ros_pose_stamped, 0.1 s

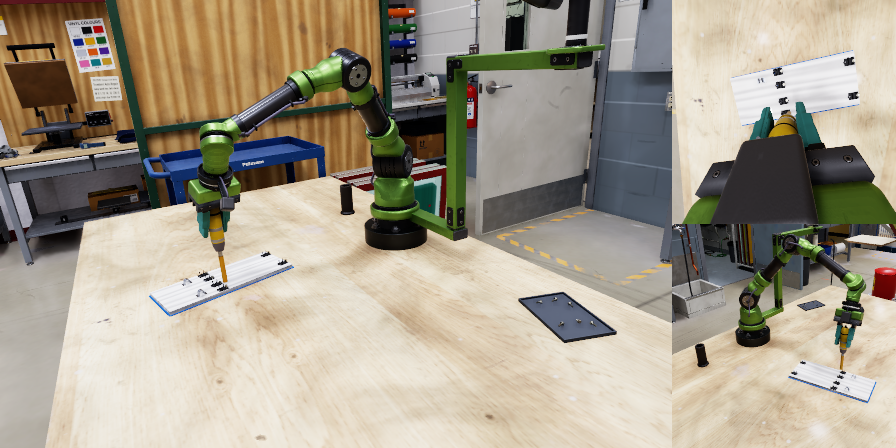R 483 30 153, 10 -42 -90, -97 -23 -1, 33. Camera 621 1013 473, -38 -86 -33, -90 43 -8
pose: {position: {x: 0.4832, y: 0.0296, z: 0.1526}, orientation: {x: 0.763, y: -0.608, z: 0.174, w: 0.135}}
gripper: {position: 0.0334}

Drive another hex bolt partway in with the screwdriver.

pose: {position: {x: 0.4756, y: 0.0308, z: 0.1558}, orientation: {x: 0.766, y: -0.604, z: 0.174, w: 0.134}}
gripper: {position: 0.0000}
